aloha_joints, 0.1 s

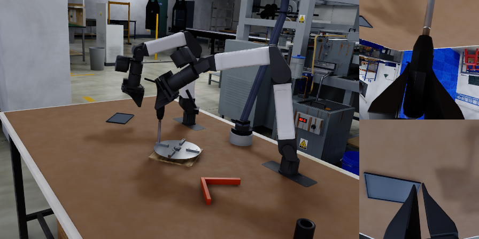R joints -20 -2 110 64 92 0, 293 -391 102, 12 -7 -99, 35 94 -3, 10. L joints 51 13 90 23 91 0, 378 -90 183, 52 -62 -59, 77 64 0, 29. Camera 1032 922 531, -57 -76 -31, -81 58 6
[0.891, 0.234, 1.568, 0.405, 1.587, 0.008, 0.38, -0.352, -0.041, 1.925, 1.123, 1.600, 0.005, 0.14]

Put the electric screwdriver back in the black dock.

[0.891, 0.234, 1.527, 0.409, 1.586, 0.008, 0.24, -0.352, -0.041, 1.925, 1.123, 1.600, 0.005, 0.14]
